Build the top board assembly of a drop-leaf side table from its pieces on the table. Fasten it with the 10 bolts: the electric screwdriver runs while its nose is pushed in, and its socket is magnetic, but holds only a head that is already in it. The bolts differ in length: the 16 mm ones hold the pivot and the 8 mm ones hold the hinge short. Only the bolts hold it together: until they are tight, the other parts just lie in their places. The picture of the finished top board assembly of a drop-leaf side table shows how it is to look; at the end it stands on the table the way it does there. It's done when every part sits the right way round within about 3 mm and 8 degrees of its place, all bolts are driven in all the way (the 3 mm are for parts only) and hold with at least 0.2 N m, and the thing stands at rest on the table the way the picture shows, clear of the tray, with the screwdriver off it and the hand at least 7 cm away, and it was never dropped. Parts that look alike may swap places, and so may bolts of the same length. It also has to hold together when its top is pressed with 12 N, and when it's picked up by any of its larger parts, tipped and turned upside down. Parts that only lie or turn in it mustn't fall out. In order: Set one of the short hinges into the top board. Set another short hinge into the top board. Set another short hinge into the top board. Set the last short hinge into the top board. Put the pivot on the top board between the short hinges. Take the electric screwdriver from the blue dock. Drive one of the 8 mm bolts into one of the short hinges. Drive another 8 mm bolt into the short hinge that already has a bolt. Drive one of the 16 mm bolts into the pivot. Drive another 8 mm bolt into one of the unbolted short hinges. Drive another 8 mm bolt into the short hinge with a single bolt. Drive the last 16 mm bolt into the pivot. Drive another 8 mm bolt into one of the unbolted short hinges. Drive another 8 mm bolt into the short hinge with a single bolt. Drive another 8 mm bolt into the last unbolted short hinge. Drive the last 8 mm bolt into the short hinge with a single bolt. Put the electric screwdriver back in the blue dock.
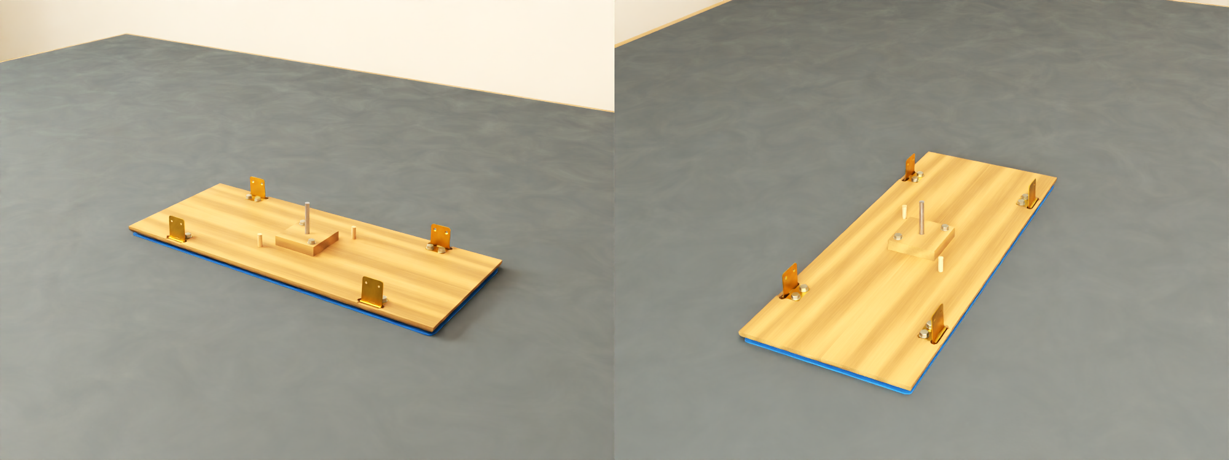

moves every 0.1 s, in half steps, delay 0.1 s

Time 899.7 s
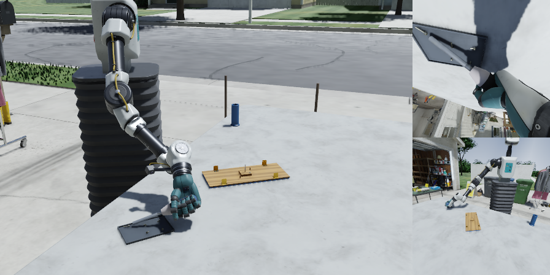C521 R479656505501500400524597500000t535563603i520537568m505535569r491532564l478532560e422594598

hold
hold
hold
R500494504502500502500
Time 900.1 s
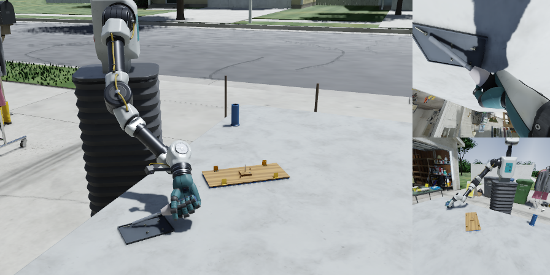C521 R479656505501501400524597501000t535563603i520537568m506535569r491532564l478532560e422594598

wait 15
Rr498512491
hold
hold
hold
hold
hold
hold
hold
hold
Ri501508487
Rr499512490
hold
hold
Rm499511493
hold
Rr498512491
hold
hold
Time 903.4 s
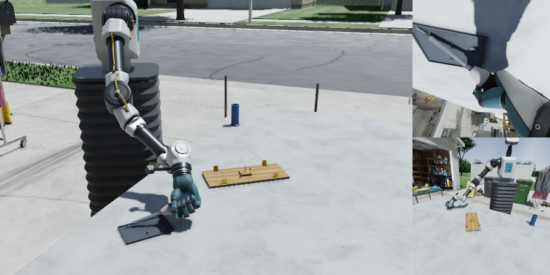C521 R479656505501501400523597501000t535563603i520537568m506535569r491532564l478532560e422594598

hold
Rm500511493
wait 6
R498496496500504500500m500510492r499512491
R493500484502512502500i500509487
R489504480502516502500
R490506488502510502500
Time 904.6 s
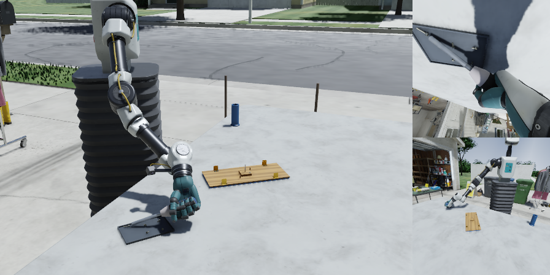C521 R477657502494501400523597500000t535563603i520537568m506535569r491532564l478532560e429594600

R492504500
R494500504
R494498504
R494496504
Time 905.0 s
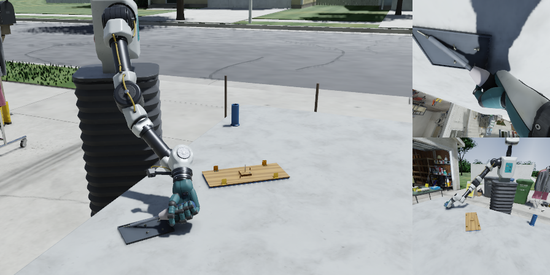C521 R476659501493501400522598500000t535563603i520537568m506535569r491532564l478532560e431594600

R492496506500498500500m499511493
R490496512500492500500
R489494522500486498500
R489494532502480498500
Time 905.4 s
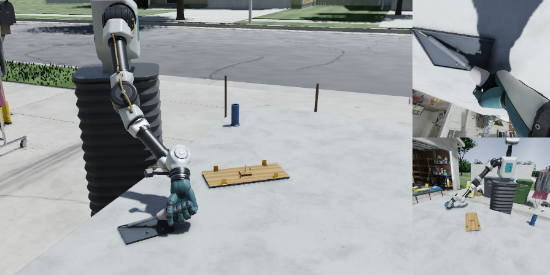C521 R475659503498501400521598501000t535563603i520537568m505535569r491532564l478532560e424594599

R491494534502476498500
R491494528500478498500
R493496518500486498500
R496496510500494500500
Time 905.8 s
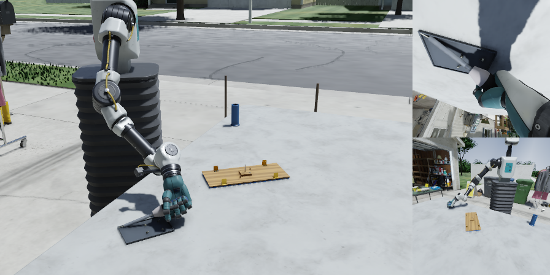C521 R474659508512502401522597504000t535563603i520537568m505535569r491532564l478532560e411592596

R496498502i501509488l501507487
Rm500510492
hold
R496496504
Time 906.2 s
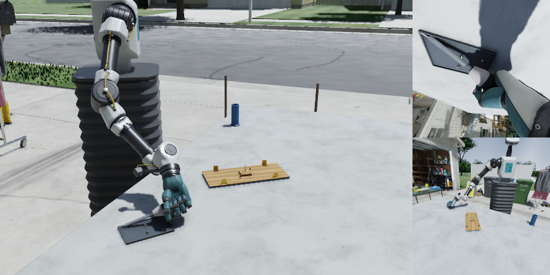C521 R474659508513502401521598504000t535563603i520537568m506535569r491532564l478532560e411592596

R500494504
R504490502
R508486502
R514484502
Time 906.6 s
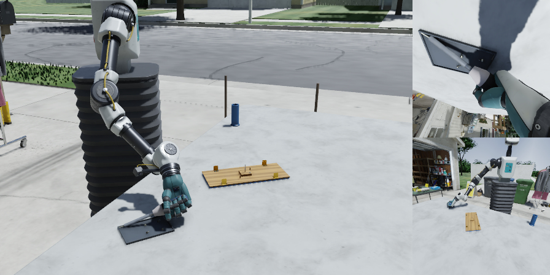C521 R474658508513501401522598504000t535563603i520537568m506535569r491532564l478531560e411591595

R518484501
R522484501
R518488501r498512491
R512492502
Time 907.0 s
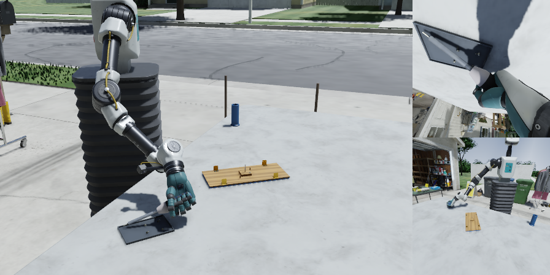C521 R478656508513501401522597504000t535563603i520537568m506535569r491532564l478531560e413591595

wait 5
Rm499511493
Ri500509488
hold
hold
